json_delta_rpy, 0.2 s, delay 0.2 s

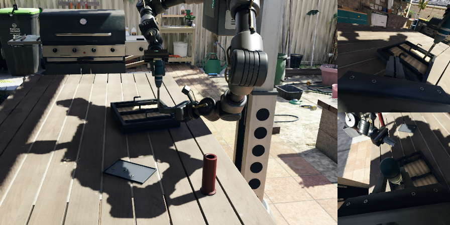R 353 24 211, -8 77 -64, 99 11 0, 36. L 343 243 110, 79 -57 -21, -58 -81 1, 2. Base. Camera 408 1458 543, -7 -94 -34, -100 7 2

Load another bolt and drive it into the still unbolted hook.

{"right": {"grip": 0.24}, "left": {"grip": 0.05}}
